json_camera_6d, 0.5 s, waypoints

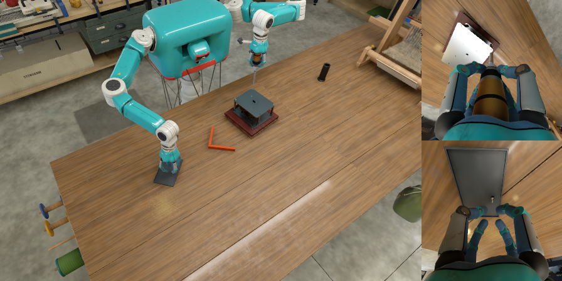R -175 121 1201, -4 73 68, 55 59 -60, 24, tips 0 -19 123, 19 0 123, 0 18 123, -19 0 123. L 220 -374 1311, 0 61 80, -56 -66 50, 28, tips 0 21 122, 22 0 122, 0 -21 122, -19 0 121. Base. Camera 1845, 0 -62 -79
{"right": {"position": [-0.175, 0.121, 1.201], "rotation": [0.835, -0.354, 0.421, 0.549, 0.587, -0.595], "gripper": 0.024, "thumb": [0.000, -0.019, 0.123], "index": [0.019, 0.000, 0.123], "middle": [0.000, 0.018, 0.123], "ring": [-0.019, 0.000, 0.123]}, "left": {"position": [0.220, -0.374, 1.311], "rotation": [-0.831, 0.444, -0.336, -0.557, -0.660, 0.505], "gripper": 0.028, "thumb": [0.000, 0.021, 0.122], "index": [0.022, 0.000, 0.122], "middle": [0.000, -0.021, 0.122], "ring": [-0.019, 0.000, 0.121]}, "base": [0.000, 0.000, 0.000]}

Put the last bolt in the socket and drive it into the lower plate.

{"right": {"position": [-0.175, 0.133, 1.213], "rotation": [0.842, -0.345, 0.414, 0.538, 0.593, -0.599], "gripper": 0.024, "thumb": [0.000, -0.019, 0.123], "index": [0.018, 0.000, 0.123], "middle": [0.000, 0.018, 0.124], "ring": [-0.018, 0.000, 0.123]}, "left": {"position": [0.220, -0.375, 1.311], "rotation": [-0.830, 0.444, -0.336, -0.557, -0.660, 0.504], "gripper": 0.013, "thumb": [0.000, 0.000, 0.111], "index": [-0.008, 0.002, 0.104], "middle": [0.000, 0.010, 0.102], "ring": [0.009, 0.002, 0.103]}, "base": [0.000, 0.000, 0.000]}
